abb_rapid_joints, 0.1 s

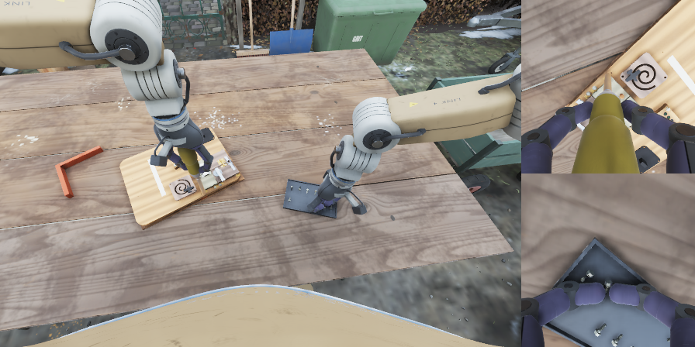R joints 89 21 -120 99 -57 -4 50, 351 -176 0, -3 6 -100, -45 89 7, 3, tips 0 -11 128, 0 9 129. L joints 102 17 -100 98 -83 8 70, 388 159 148, 0 2 -100, 18 98 2, 22, tips 0 19 146, 0 -20 146. Torso joints 480. Base. Head 0 57. Camera 94 0 576, 54 0 -84, 0 -100 0
T_ROB_R: MoveAbsJ [89.1,20.5,-119.6,98.7,-56.9,-4.2,49.9], vmax, fine, tool0;
T_ROB_R: g_MoveTo 2.6;
T_ROB_R: Set_thumb [0.0,-10.6,127.8];
T_ROB_R: Set_index [0.0,8.6,128.6];
T_ROB_L: MoveAbsJ [101.6,17.3,-100.0,97.8,-82.6,8.2,69.6], vmax, fine, tool0;
T_ROB_L: g_MoveTo 21.8;
T_ROB_L: Set_thumb [0.0,18.6,145.6];
T_ROB_L: Set_index [0.0,-19.7,146.3];
Set_torso [479.9];
Set_base [0.0,0.0,0.0];
Set_head [-0.1,57.0];

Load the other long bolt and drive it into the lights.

T_ROB_R: MoveAbsJ [89.0,20.5,-119.7,98.6,-56.8,-4.3,49.8], vmax, fine, tool0;
T_ROB_R: g_MoveTo 0.1;
T_ROB_R: Set_thumb [0.0,-9.8,127.8];
T_ROB_R: Set_index [0.0,7.4,128.2];
T_ROB_L: MoveAbsJ [101.7,17.3,-100.0,97.8,-82.7,8.2,69.6], vmax, fine, tool0;
T_ROB_L: g_MoveTo 6.9;
T_ROB_L: Set_thumb [0.0,-12.4,129.6];
T_ROB_L: Set_index [0.0,23.5,120.0];
